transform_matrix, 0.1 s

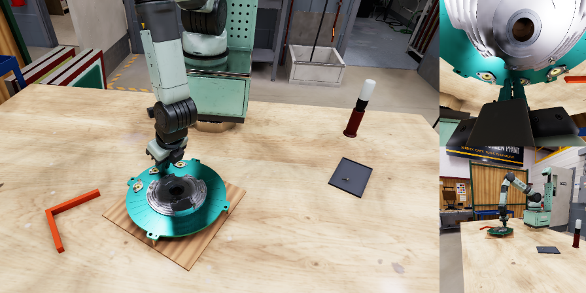R 355 -97 68, -24 -29 -93, 81 -59 -3, 8. Camera 916 107 600, -78 -6 -62, -11 99 3
matrix: 0.537 0.808 -0.243 0.355 0.756 -0.588 -0.286 -0.097 -0.374 -0.030 -0.927 0.068; gripper: 0.008

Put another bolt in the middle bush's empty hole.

matrix: 0.537 0.808 -0.243 0.356 0.757 -0.588 -0.285 -0.098 -0.373 -0.031 -0.927 0.067; gripper: 0.000
